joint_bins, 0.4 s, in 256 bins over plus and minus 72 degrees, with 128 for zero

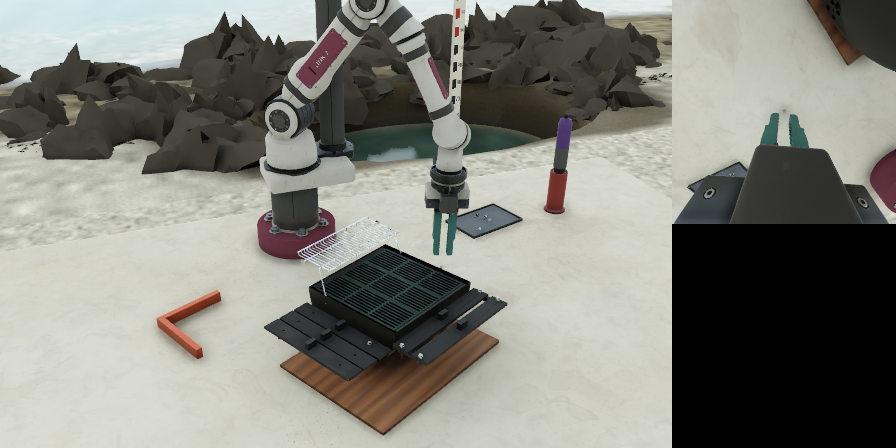R joints -48 32 121 -10 33 60, 222 246 52, -1 -2 -100, -32 -95 2, 14. Camera 1349 -300 773, -85 24 -47, 29 96 -3

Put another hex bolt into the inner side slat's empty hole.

129 127 130 132 124 131 45
